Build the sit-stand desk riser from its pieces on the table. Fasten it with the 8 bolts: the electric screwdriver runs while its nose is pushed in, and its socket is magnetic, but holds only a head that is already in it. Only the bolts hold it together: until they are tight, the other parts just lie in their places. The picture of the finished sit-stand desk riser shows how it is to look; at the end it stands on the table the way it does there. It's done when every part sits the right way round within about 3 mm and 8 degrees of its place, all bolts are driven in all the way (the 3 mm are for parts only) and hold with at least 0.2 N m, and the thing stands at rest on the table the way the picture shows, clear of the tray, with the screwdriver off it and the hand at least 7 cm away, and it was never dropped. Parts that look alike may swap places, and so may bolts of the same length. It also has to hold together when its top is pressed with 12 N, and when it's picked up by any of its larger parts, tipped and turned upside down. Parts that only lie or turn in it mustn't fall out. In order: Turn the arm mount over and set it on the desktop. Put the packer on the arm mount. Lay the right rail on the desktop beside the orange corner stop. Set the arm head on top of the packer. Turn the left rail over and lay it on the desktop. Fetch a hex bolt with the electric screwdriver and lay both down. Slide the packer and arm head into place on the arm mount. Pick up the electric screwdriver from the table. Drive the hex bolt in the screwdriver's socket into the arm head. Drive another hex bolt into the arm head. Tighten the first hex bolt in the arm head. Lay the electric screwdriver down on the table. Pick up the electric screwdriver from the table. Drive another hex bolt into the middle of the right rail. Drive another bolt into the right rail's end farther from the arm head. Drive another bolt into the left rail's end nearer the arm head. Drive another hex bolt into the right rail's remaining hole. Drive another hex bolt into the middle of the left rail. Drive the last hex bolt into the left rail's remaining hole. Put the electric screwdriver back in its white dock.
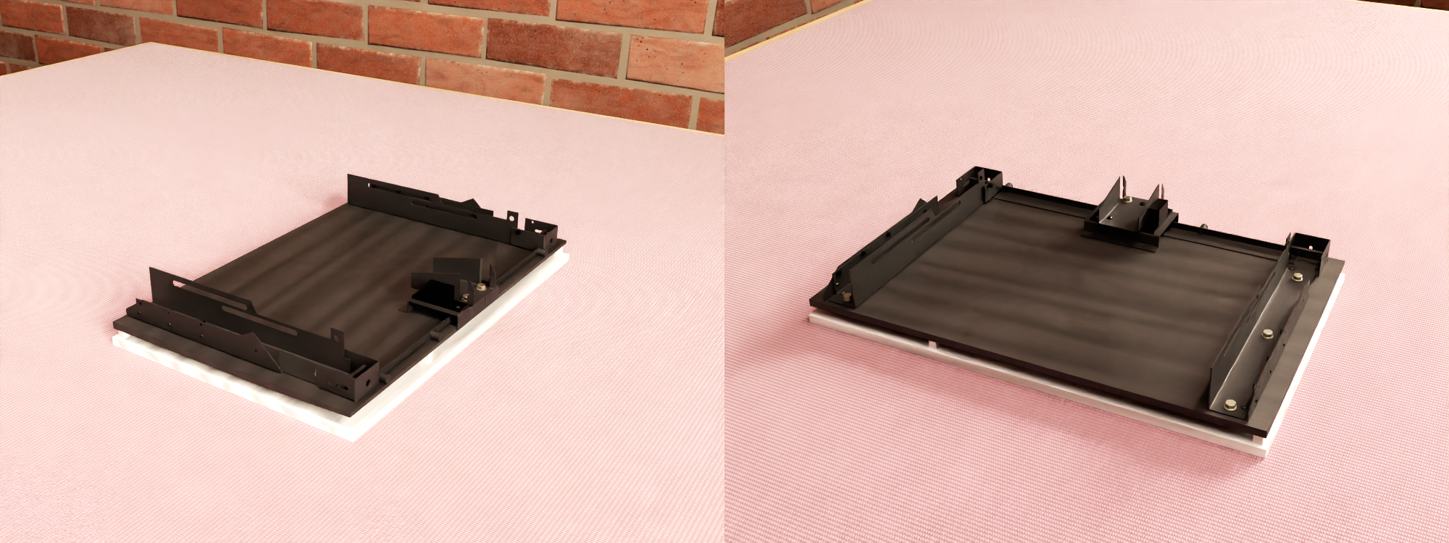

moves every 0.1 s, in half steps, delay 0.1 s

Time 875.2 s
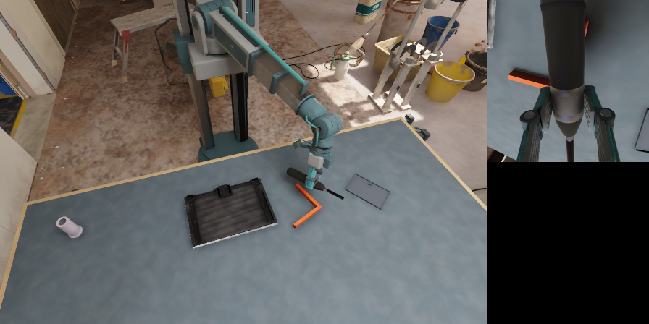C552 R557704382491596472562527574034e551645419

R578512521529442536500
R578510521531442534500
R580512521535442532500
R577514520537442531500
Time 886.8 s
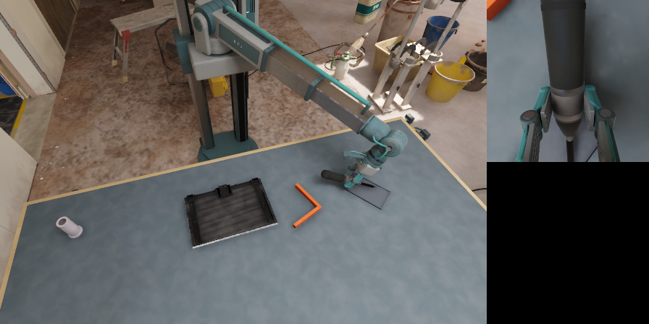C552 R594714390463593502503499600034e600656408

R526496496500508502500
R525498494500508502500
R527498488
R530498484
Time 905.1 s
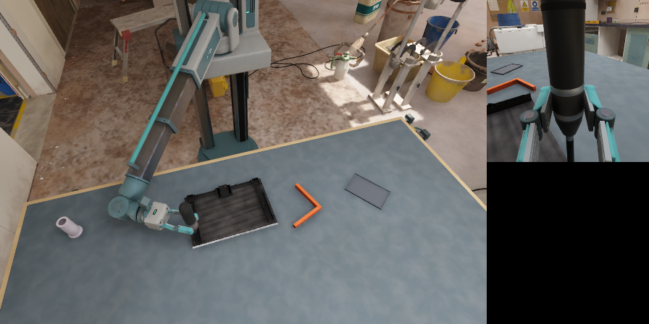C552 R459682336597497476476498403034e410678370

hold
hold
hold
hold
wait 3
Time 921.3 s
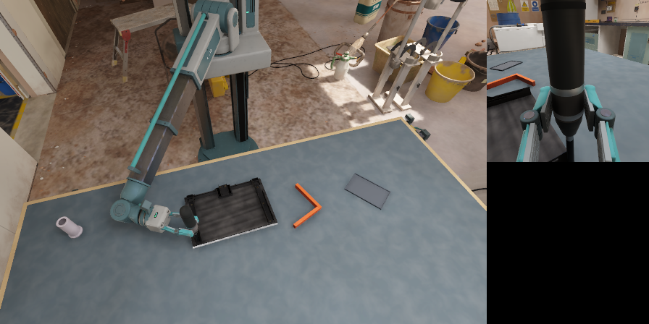C552 R458688336597496476476498403034e409683370

R500508500
R500510500
R500510500
R500510500
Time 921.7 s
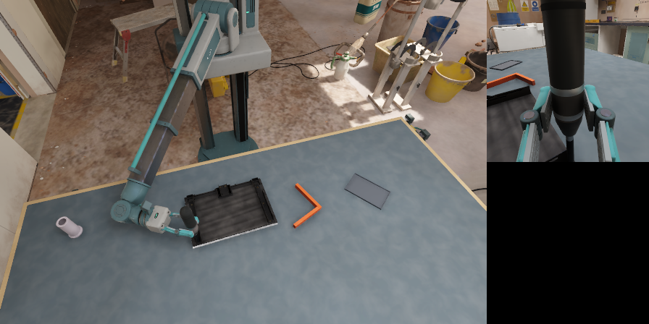C552 R458689336597496476476498403034e409684370

R500510500
hold
R500508500
hold
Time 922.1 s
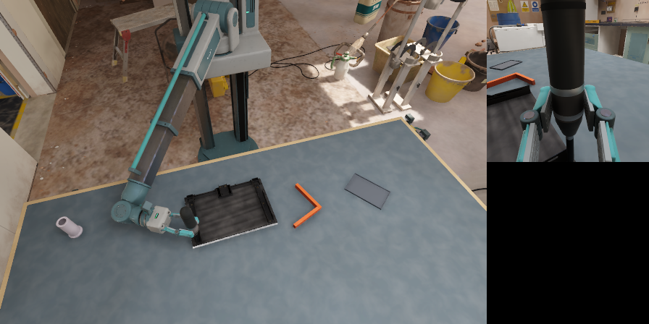C552 R458689337597496476476497403034e409685370

R500508500
hold
R500508500
hold
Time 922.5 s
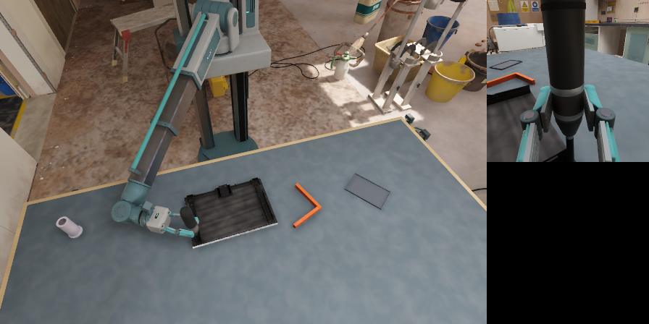C552 R458689337597496476476497403034e409685370

hold
hold
hold
hold
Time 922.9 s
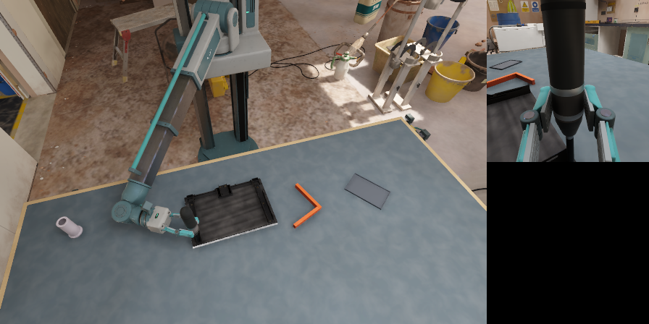C552 R458690337597496476476497403034e409686370

hold
hold
R502506500
hold
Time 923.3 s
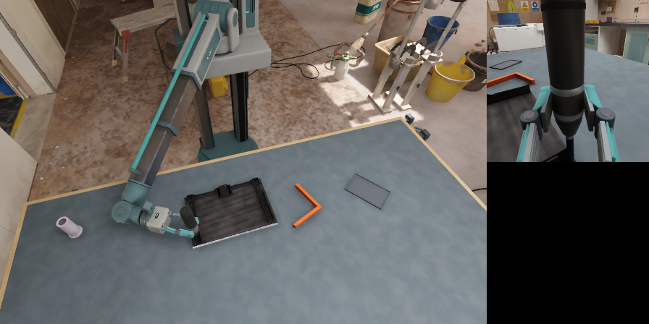C552 R458690337597496476476497403034e409686370

R500506498
hold
R500508498
hold
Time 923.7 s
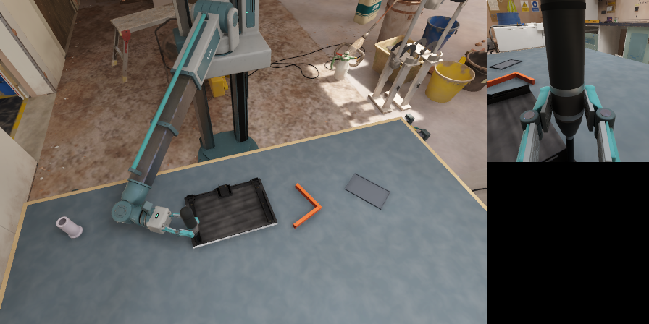C552 R458690337597496476476497403034e409686370

hold
hold
hold
hold
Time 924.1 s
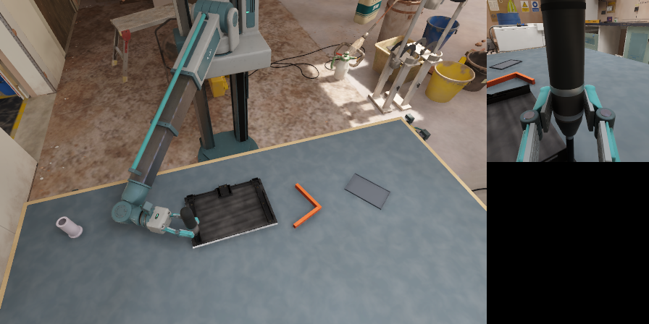C552 R458690336597496476476497403034e409686370

R500506500
hold
R500508500
R500510500
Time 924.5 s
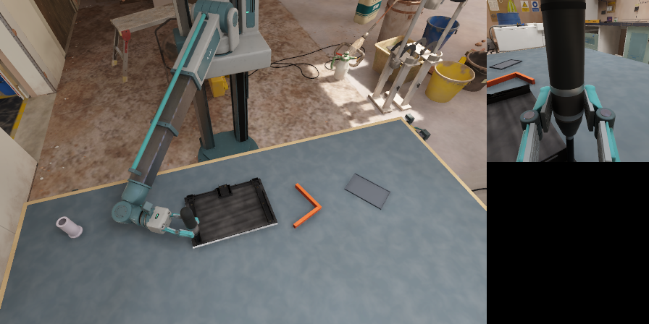C552 R458690337597496476476497403034e409686370

hold
hold
hold
R502508500
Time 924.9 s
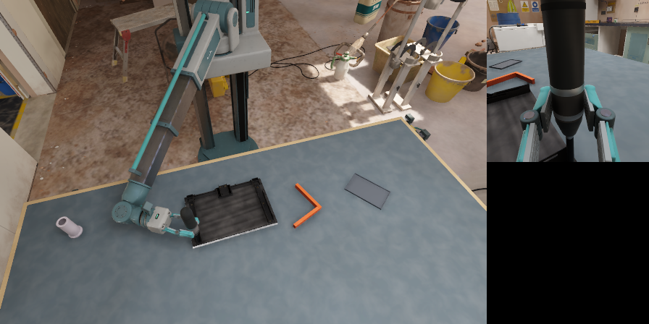C552 R458690337597496476476497403034e409686370

R500510498
hold
hold
R500508500
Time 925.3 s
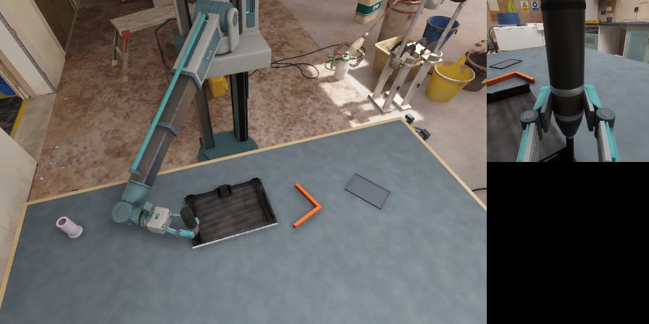C552 R458691337597496476476497403034e409687370

hold
hold
hold
hold
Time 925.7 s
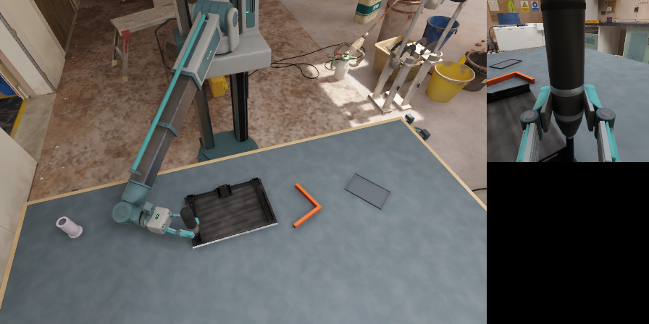C552 R458691337597496476476497403034e409687370

hold
hold
hold
hold
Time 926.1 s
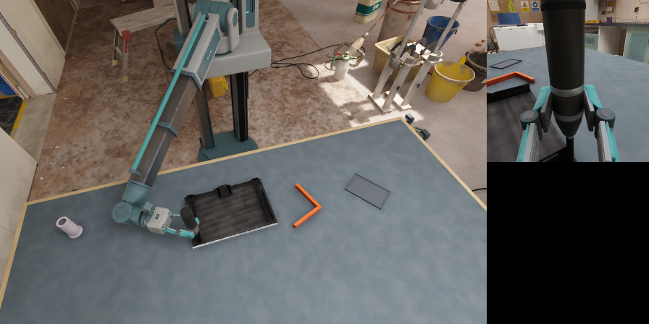C552 R458691337597496476476497403034e409687370

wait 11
R500504500
R502500498
R502498498502498502500
R502496498502496502500
R500496500500494502500
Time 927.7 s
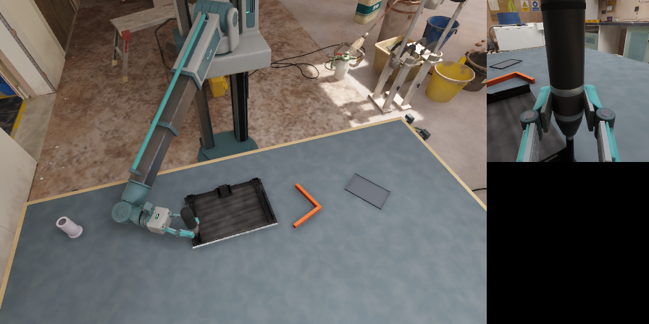C552 R458690336597496476476497403034e409686370

R500494500500492502500
R500494500
R500492500500496500500
hold
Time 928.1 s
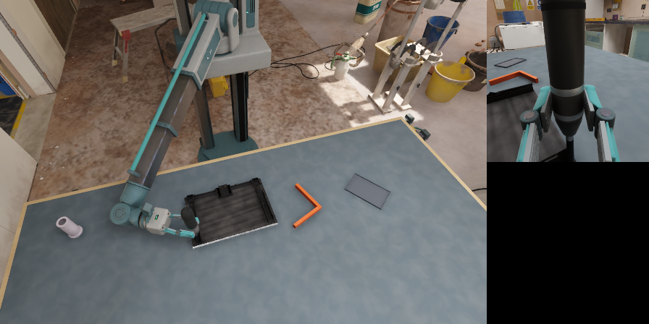C552 R458690336598497480480498402034e409685368

hold
hold
hold
hold
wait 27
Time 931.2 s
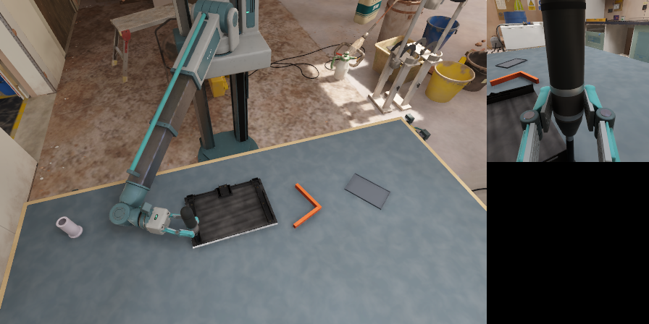C552 R458689336598497480480497402034e409684368

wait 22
R500496500
R500486500
R500470502
R500446500
R492428501500506498500
R462430503500518498500
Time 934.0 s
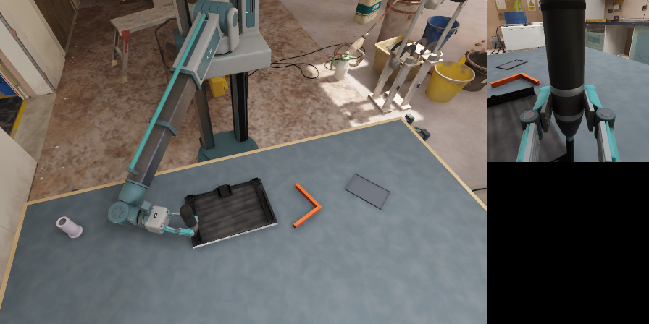C552 R458686336598497480480497402034e409681368

R428444508500532498500
R396460510500544498500
R377470513500550498500
R366478513500554498500
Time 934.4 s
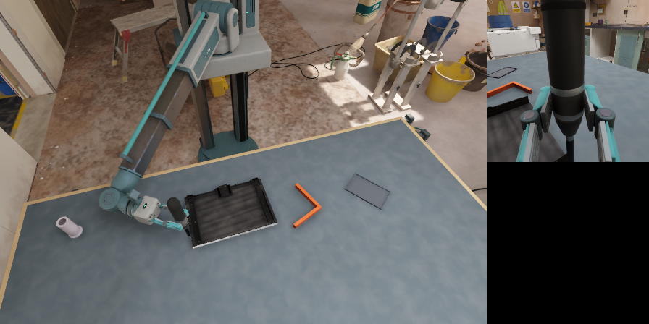C552 R450676337594496467467498406034e403673376

R361482513500556500500
R361480515500558500500
R361478517500558500500
R361478517498558500500
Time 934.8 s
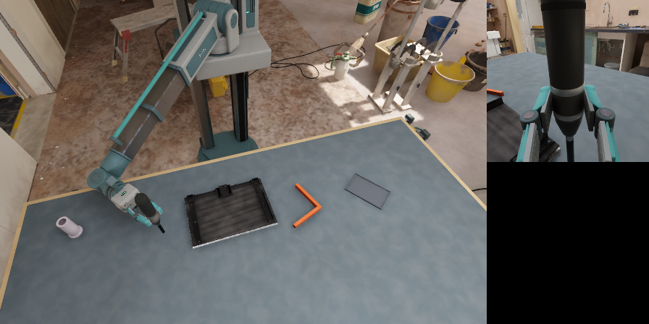C552 R429673338581496441441498419034e392670391

R361482515498556500500
R357482514500556500500
R356480512500556500500
R356476512500558500500
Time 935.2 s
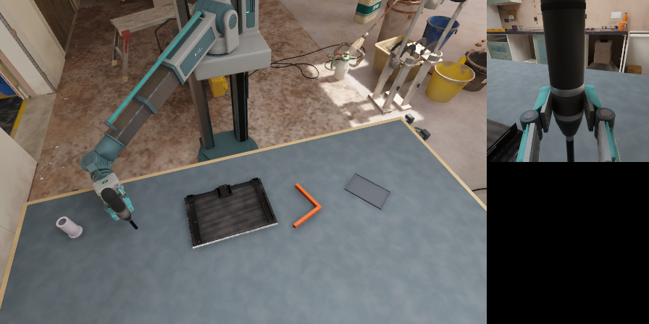C552 R407670340559496420419497441034e384667405

R358474512500558500500
R358474512500558500500
R361476513500558500500
R359478516500558500500
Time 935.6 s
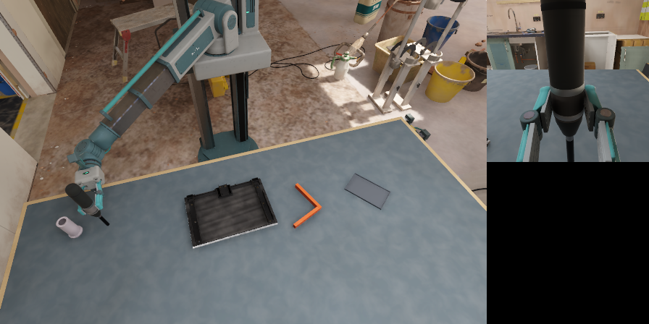C552 R385666341532496405405498468034e378664414

R359478516500558500500
R359480516500558500500
R363486517500556500500
R373496516500552500500
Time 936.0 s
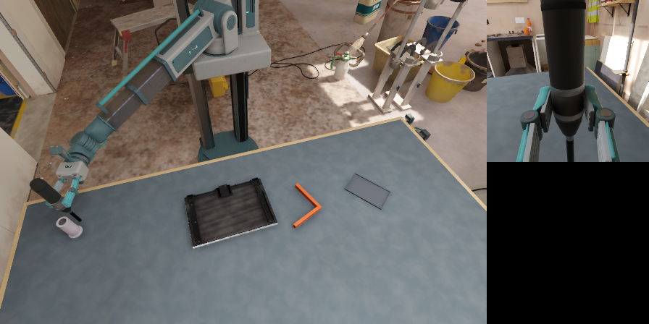C552 R363663343502496400400498499034e374661419

R395508513500542500500
R432524507500528500500
R464532505
R488528502
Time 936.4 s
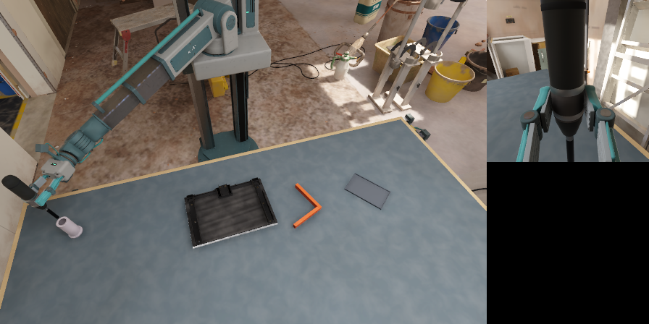C552 R345664344477497403403498523034e371661420

hold
R500504500
hold
hold
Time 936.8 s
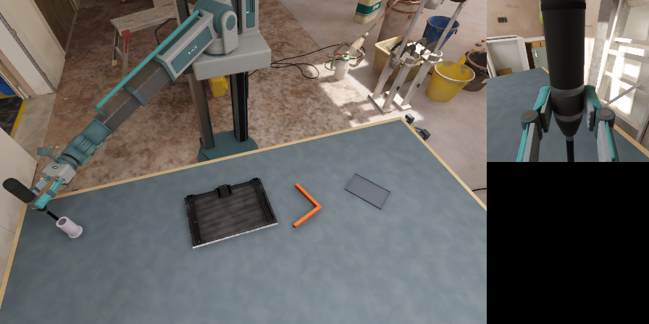C552 R343667344475497403403498525034e371664420

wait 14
R500500500
R504508501500500502500
R506518501
R508528501
R506534501500502500500
R504534499
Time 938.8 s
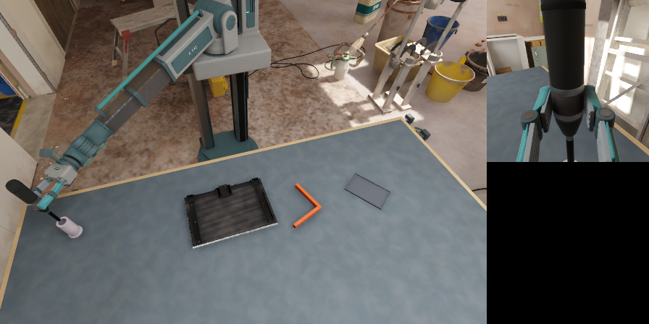C552 R344670345475497403403497525034e371666420

R502534500
R502540500
R502552502
R502564500
